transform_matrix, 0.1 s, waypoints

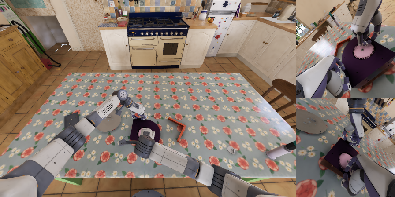R 408 20 823, -2 -1 -100, 100 -7 -2, 0, tips 18 37 106, 18 57 108, 7 44 66, -10 42 59, -22 41 54. L 562 60 826, -2 -2 -100, 13 99 -2, 8, tips 17 -32 107, 18 -63 108, 6 -45 62, -10 -44 56, -22 -42 51. Base. Camera 130 0 1489, 68 0 -73, 0 -100 0
right matrix: 0.066 0.998 -0.017 0.408 0.998 -0.066 -0.014 0.020 -0.016 -0.016 -1.000 0.823; gripper: 0.000; thumb: 0.018 0.037 0.106; index: 0.018 0.057 0.108; middle: 0.007 0.044 0.066; ring: -0.010 0.042 0.059; little: -0.022 0.041 0.054
left matrix: -0.991 0.133 -0.018 0.562 0.133 0.991 -0.019 0.060 0.016 -0.021 -1.000 0.826; gripper: 0.008; thumb: 0.017 -0.032 0.107; index: 0.018 -0.063 0.108; middle: 0.006 -0.045 0.062; ring: -0.010 -0.044 0.056; little: -0.022 -0.042 0.051
base: 0.000 0.000 0.000

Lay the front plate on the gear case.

right matrix: 0.056 0.998 -0.005 0.408 0.998 -0.056 -0.013 0.019 -0.013 -0.005 -1.000 0.822; thumb: 0.017 0.040 0.105; index: 0.019 0.053 0.105; little: -0.022 0.041 0.053
left matrix: -0.991 0.131 -0.011 0.562 0.131 0.991 -0.013 0.058 0.009 -0.015 -1.000 0.825; gripper: 0.000; thumb: 0.019 -0.047 0.099; index: 0.021 -0.048 0.098; little: -0.021 -0.041 0.052
